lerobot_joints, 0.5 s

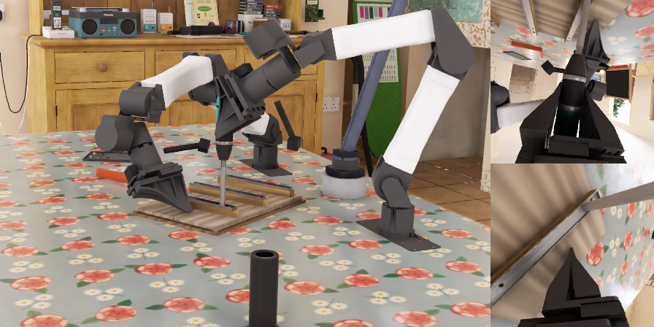R joints 34 62 43 65 53 28, 410 81 27, -21 58 -78, -10 78 61, 0. L joints 29 -22 125 23 73 -15, 342 103 180, 54 -63 -56, 78 63 5, 34. Camera 938 1542 473, -40 -89 -22, -92 40 2
{"right_j1.pos": 34.1, "right_j2.pos": 61.6, "right_j3.pos": 42.6, "right_j4.pos": 64.9, "right_j5.pos": 52.9, "right_j6.pos": 27.8, "right_grip.pos": 0, "left_j1.pos": 28.6, "left_j2.pos": -22.4, "left_j3.pos": 124.9, "left_j4.pos": 23.2, "left_j5.pos": 73.1, "left_j6.pos": -15.2, "left_grip.pos": 46}

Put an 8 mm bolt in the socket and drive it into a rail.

{"right_j1.pos": 34.1, "right_j2.pos": 61.6, "right_j3.pos": 42.6, "right_j4.pos": 64.9, "right_j5.pos": 52.9, "right_j6.pos": 27.8, "right_grip.pos": 0, "left_j1.pos": 28.6, "left_j2.pos": -22.4, "left_j3.pos": 124.9, "left_j4.pos": 23.2, "left_j5.pos": 73.1, "left_j6.pos": -15.2, "left_grip.pos": 32}
